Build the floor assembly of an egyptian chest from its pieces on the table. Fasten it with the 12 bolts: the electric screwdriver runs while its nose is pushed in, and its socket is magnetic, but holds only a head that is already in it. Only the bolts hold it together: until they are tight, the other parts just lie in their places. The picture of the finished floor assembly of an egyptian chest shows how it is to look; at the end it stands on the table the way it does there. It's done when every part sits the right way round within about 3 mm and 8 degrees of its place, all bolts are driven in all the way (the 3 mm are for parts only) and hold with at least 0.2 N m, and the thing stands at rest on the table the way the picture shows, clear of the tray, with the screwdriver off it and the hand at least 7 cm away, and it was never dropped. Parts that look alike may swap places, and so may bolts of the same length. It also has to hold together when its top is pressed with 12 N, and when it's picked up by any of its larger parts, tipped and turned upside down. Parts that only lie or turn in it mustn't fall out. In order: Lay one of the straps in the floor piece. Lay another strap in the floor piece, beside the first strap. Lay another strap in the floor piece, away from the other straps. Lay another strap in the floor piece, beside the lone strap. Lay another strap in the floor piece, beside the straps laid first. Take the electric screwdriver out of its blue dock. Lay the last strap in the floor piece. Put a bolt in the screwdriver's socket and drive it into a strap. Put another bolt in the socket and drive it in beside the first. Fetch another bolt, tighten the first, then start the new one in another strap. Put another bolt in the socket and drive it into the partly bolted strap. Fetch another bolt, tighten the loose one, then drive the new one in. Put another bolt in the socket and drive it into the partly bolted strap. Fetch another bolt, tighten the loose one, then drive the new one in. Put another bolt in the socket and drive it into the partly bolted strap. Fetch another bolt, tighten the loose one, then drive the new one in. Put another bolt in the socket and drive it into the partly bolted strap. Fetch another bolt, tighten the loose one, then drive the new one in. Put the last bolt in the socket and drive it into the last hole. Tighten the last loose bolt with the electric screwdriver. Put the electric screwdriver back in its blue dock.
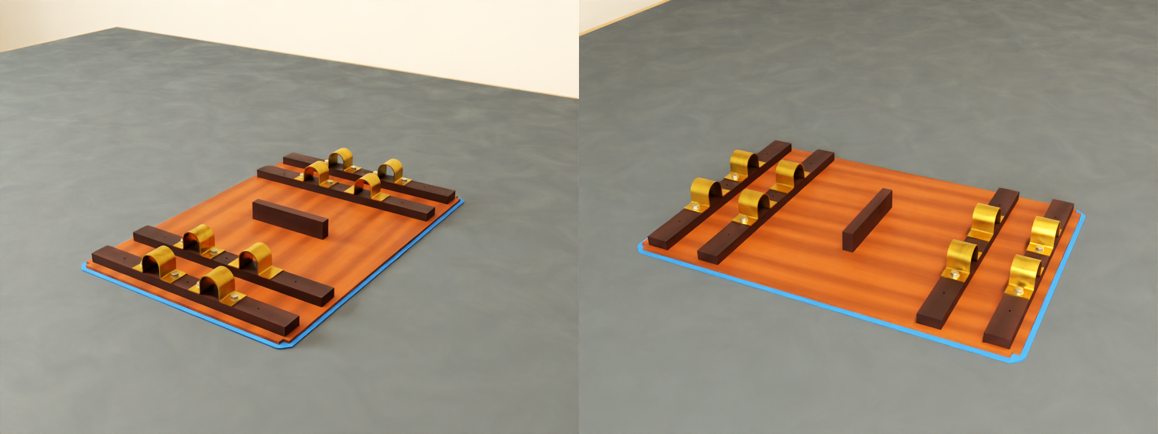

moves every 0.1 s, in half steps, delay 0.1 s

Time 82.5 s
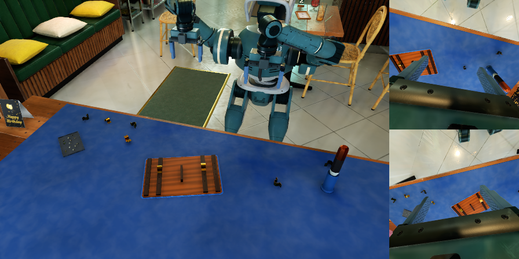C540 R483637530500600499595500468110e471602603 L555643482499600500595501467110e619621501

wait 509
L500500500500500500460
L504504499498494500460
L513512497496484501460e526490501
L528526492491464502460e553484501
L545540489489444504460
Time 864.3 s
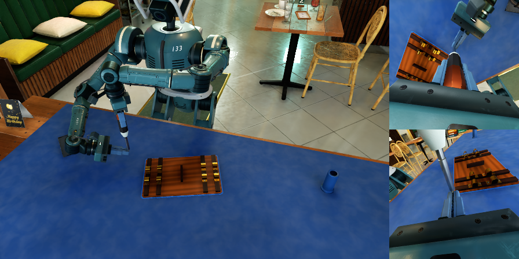C540 R420709464594533511512501401002e364680532 L422671464500600500460500592030e496629473

R500496500 L500498500500504500500
L500498500500510500500
R500498500 L500498500500516500500
L500498500500518500500
L500498500500512500500
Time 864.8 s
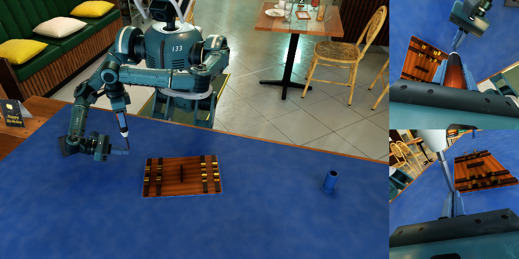C540 R420708464594533511512501401002e363680532 L422670464500600500468500595030e495629473

L500498500498506500500
hold
L500498500500500500500
hold
hold
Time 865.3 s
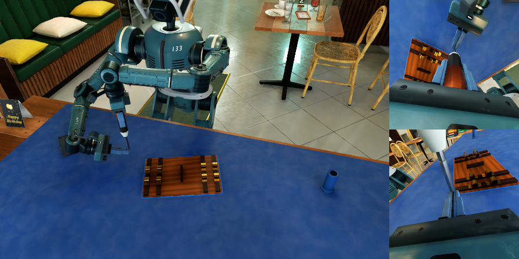C540 R420708464594533511512501401002e363680532 L422670464500600500472500596030e495629473

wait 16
R500500500500500500514
R500500500500500500510
hold
hold
hold
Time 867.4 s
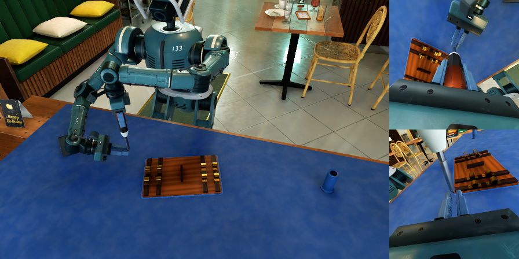C540 R420708464594533511512501401012e364680532 L422671464500600500472500596030e495629473

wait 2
R496502499 L504496499
R490502500 L509496498
R479502502502502502500 L522494492
R464502505503502507500 L539494488
R448498514505506513500 L559496481
R435492528508512522500 L577500473
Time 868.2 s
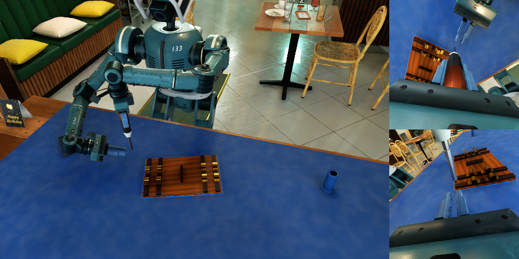C540 R415709464593535511511502401012e362679533 L427670462500600500472500596030e500629471

R426488542510518533500e427460567 L588504469
R424482554512522539500 L592506470
R420478561514526542500 L592508472
R418478563514530542500 L592508470
R416476560510530539500 L592506470
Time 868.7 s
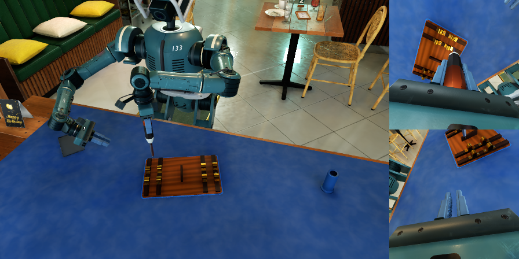C540 R395705477579562500490512401012e344668551 L450672454500600500472500596030e523632469

R416476562510532539500 L592506470
R416478562508534538500 L592506472
R416476562506534538500 L592506472
R420476559505532536500 L592506470
R430478551502528531500 L592506470
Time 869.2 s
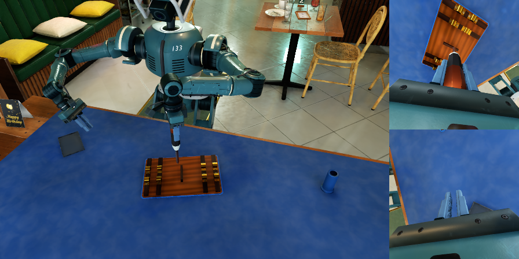C540 R371698494548587485455509411012e334653576 L476674446500600500472500596030e545635473

R447484540501522523500 L594508470
R466490526501514515500 L594508470
R483494513500508508500 L588508471
R493498505 L579510473e541500527
L561516480
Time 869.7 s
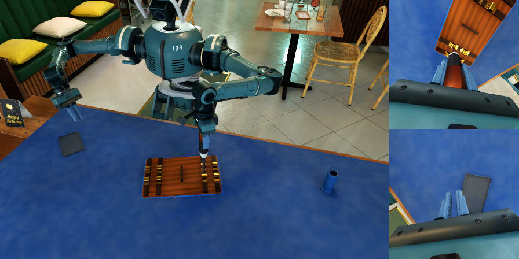C540 R359693504527594479438500421012e333647589 L502677438500600500472500596030e562638481

L542520486
L524524493
L509524498
L500518500
L500510500
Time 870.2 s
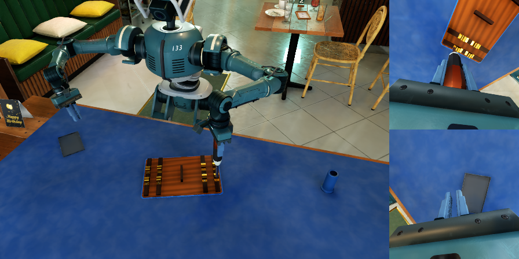C540 R359693504526594479438500422012e333647589 L512684435500600500472500596030e567640485

L500504500
hold
hold
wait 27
L500500502
L500502502
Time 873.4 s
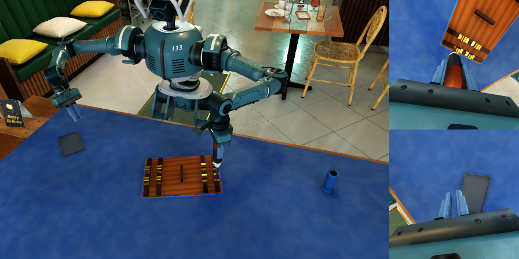C540 R359693504526594479438500421012e333647589 L512685435500600500472500596030e567640485

L502502502
L502502500
L500502500
L498502500
hold
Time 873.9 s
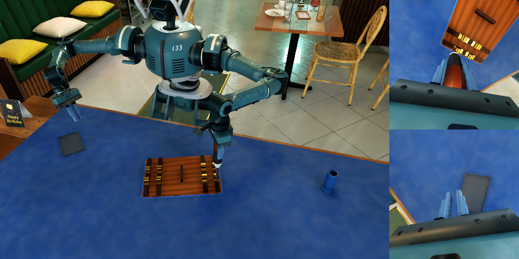C540 R359693504526594479438500421012e333647589 L512686435500600500472500596030e568641485

L500502502
L500502502
L500502500
L500502500
L500498500
hold
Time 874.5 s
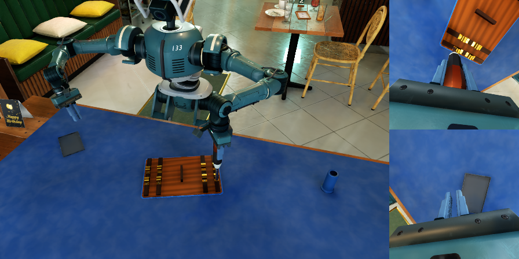C540 R359693504526594479438500421012e333647589 L512687435500600500472500596030e568641485

hold
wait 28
L500500500
L500504500
L500506500
L500508500
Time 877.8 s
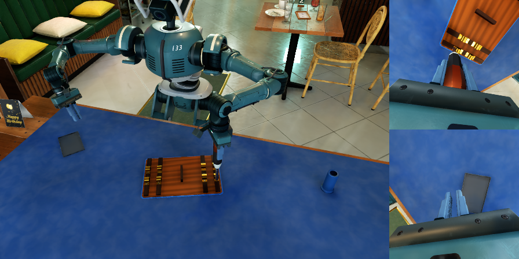C540 R359693504526594479438500421012e333647589 L512687435500600499472500596030e567641485

L500508500
hold
hold
L500508500
hold
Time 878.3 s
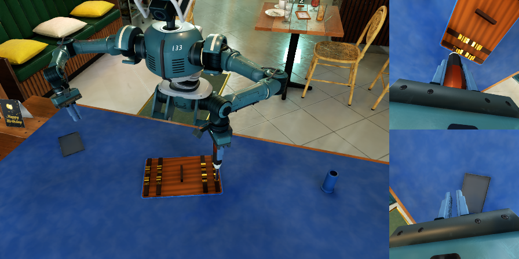C540 R359693504526594479438500421012e333647589 L512687435500600500472500596030e567641485

hold
hold
hold
L500508500
hold
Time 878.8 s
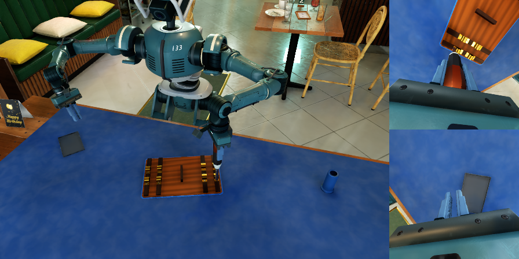C540 R359693504526594479438500421012e333647589 L512688435500600500472500596030e567641485

hold
hold
hold
L500508500
hold
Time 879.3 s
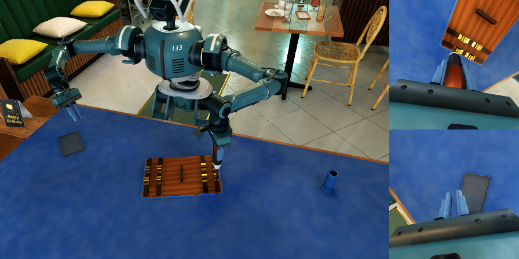C540 R359693504526594479438500421012e333647589 L512688435500600500472500596030e567641485

hold
hold
L500508500
hold
hold
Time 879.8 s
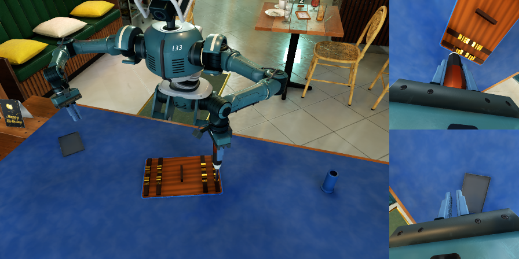C540 R359693504526594479438500421012e333647589 L512688435500600500472501596030e567641485

hold
hold
hold
L500508500
hold
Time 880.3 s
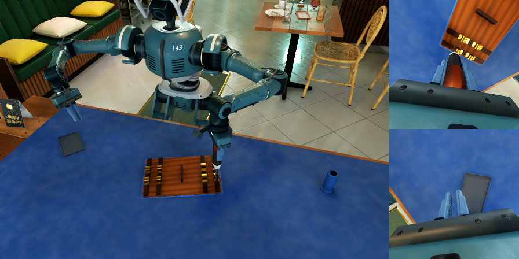C540 R359693504526594479438500421012e333647589 L512688435500600500472501596030e567641485

hold
hold
hold
hold
hold
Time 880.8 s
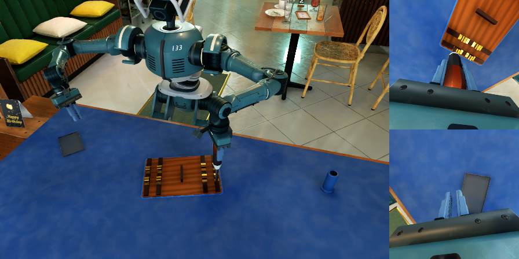C540 R359693504526594479438500421012e333647589 L512688435500600500472501596030e567641485

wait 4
L500506500500498500500
L502504500500494500500
L502500500500492500500
L502498502
L502496502
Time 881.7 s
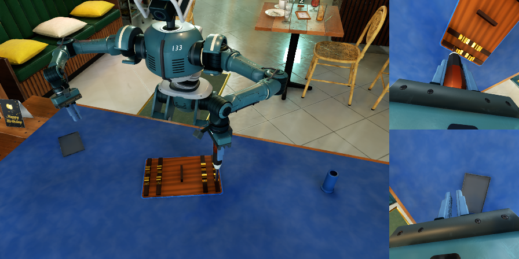C540 R359693504526594479438500421012e333647589 L512688435500600499468501595030e568641485

L502492500
L504488501
L512488502
L514492501
L508496500
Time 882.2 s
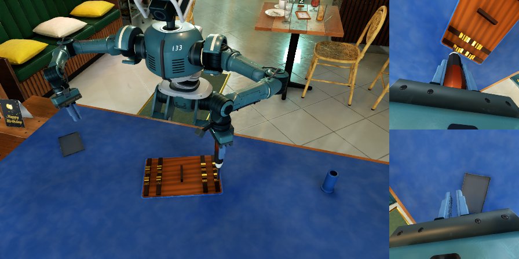C540 R359693504526594479438500421012e333647589 L514686435500600499468501595030e569641486

hold
hold
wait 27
L500492500
L500486502
L499478504500502500500
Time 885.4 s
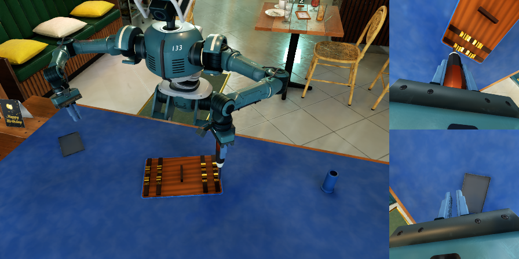C540 R359693504526594479438500421012e333647589 L514685435500600500468500595030e569641486

L496472509500504500500
L492474521500508500500
L490484531500510500500
L489498533500510500500
L490510529500508500500
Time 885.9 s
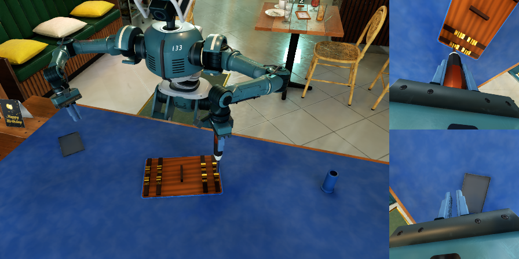C540 R359693504526594479438500421012e333647589 L513681440500600499474501597030e570639487

L494518517500506500500
L499520506
L500514500
L500508500
hold
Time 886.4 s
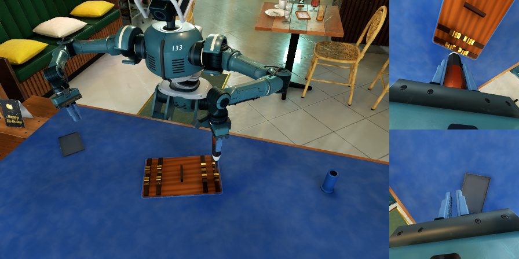C540 R359693504526594479438500421012e333647589 L511685443500600499478501597030e571641488

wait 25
L500498500
L500500500
L500504500
L500504500
hold
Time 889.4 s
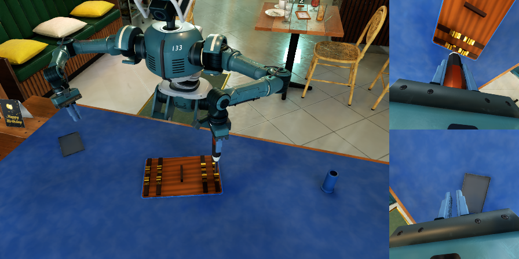C540 R359693504526594479438500421012e333647589 L512686443500600499478501597030e571641488

L500500500
L500502500
L500504500
L500506500
L500506500
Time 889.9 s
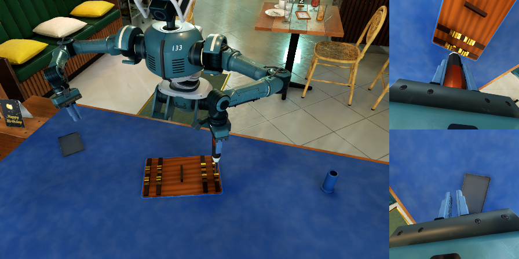C540 R359693504526594479438500421012e333647589 L511687443500600499478501597030e571642488

L500508500
L500508500
hold
hold
L500508500
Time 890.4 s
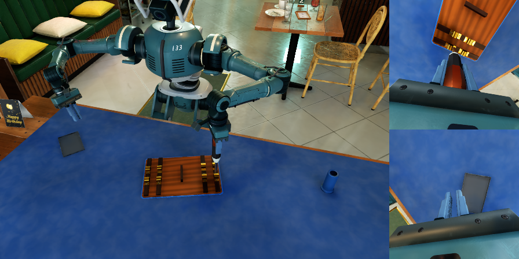C540 R359693504526594479438500421012e333647589 L511688443500600499478501597030e571642488

hold
hold
hold
hold
hold
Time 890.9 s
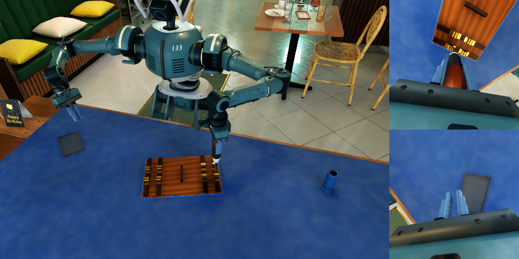C540 R359693504526594479438500421012e333647589 L511688443500600499478501597030e571642488

hold
L500508500
hold
hold
hold
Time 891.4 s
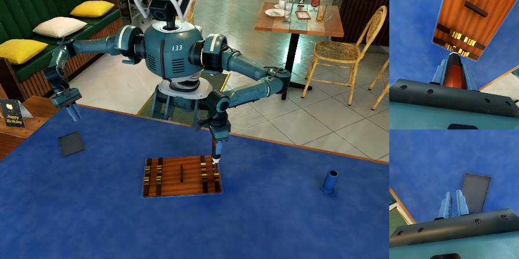C540 R359693504526594479438500421012e333647589 L511688443500600499478501597030e571642488

hold
L500508500
hold
hold
hold
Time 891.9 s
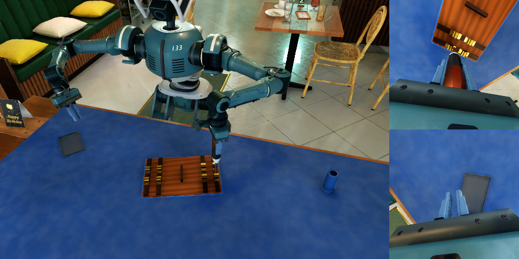C540 R359693504526594479438500421012e333647589 L511688443500600499477501597030e571642488

L500508500
hold
hold
hold
L500508500
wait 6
L500504500500496500500
L502502500500492500500
L502500500500494500500
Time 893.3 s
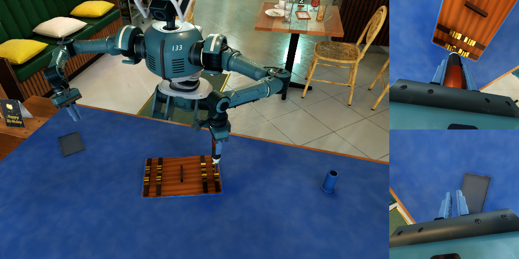C540 R359693504526594479438500421012e333647589 L511688443500600499476501597030e571642488

L502496500
L500494500
L502490500
L507488504
L515490505
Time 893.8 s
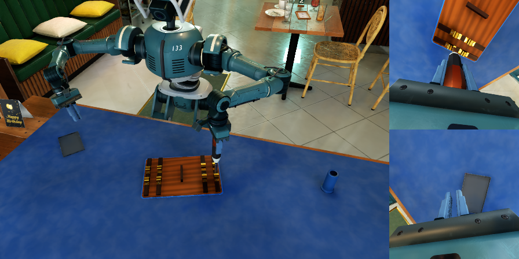C540 R359693504526594479438500421012e333647589 L512687443500600499474501597030e571642488

L509494504
hold
L500498500
hold
hold
hold
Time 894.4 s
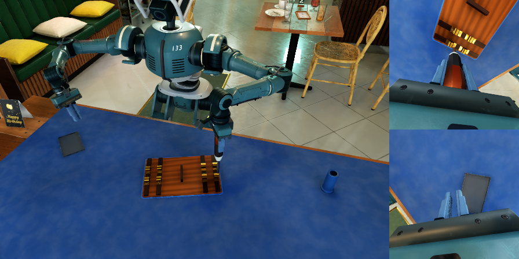C540 R359693504526594479438500421012e333647589 L514686444501600499474501597030e573642489

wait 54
L500494500
L500490500
L500480498
L503470496
L511466486
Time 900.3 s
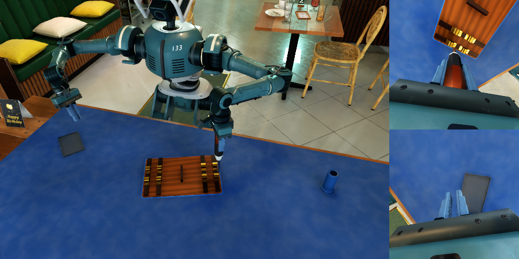C540 R359693504526594479438500421012e333647589 L514684443500600499474501596030e572641489

L523464468
L535466448
L545474432
L553480421e479486483
L556480418
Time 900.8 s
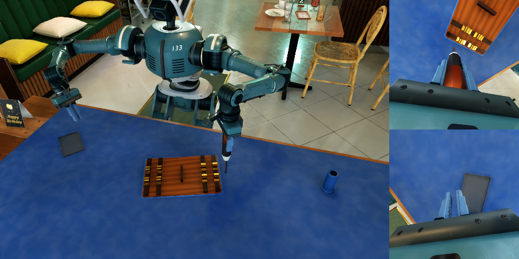C540 R359693504526594479438500421012e333647589 L521676432500600500474500597030e570639487

L556478416
L558478414
L557482420
L551484431
L550484443
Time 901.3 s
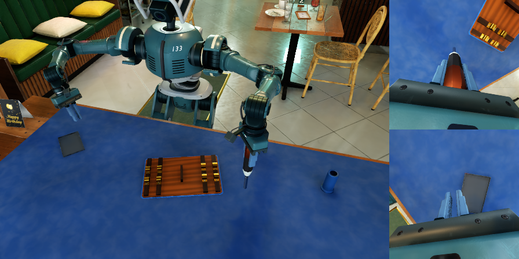C540 R359693504526594479438500422012e333648589 L537671410500600500474500596030e559634479

L563484464
L577482485
L585482513
L589484535
L595484546
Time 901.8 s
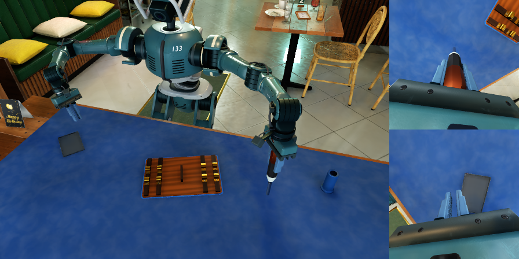C540 R359693504526594479438500421012e333648589 L555667402500600499474501597030e551630476

L592484549502500500500
L590482549
L588482547
L590482547
L590484549
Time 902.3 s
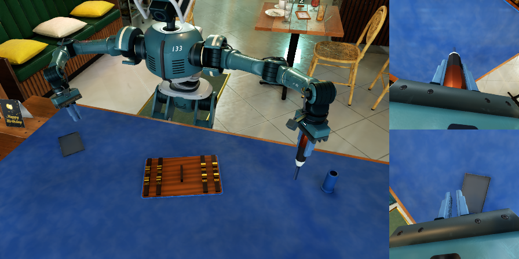C540 R359693504526594479438500421012e333648589 L581663415500600499474501597030e567630486

L583484544
L570486537
L546490524
L528494514
L511496506
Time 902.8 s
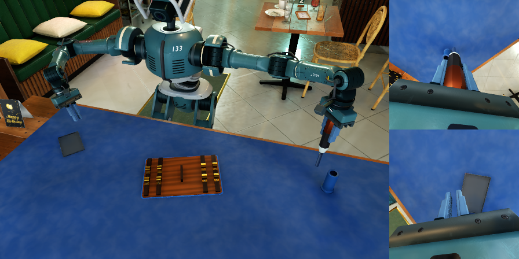C540 R359693504526594479438500421012e333648589 L602660426500600499474501597030e573628492

L504496503
hold
hold
hold
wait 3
B499505500
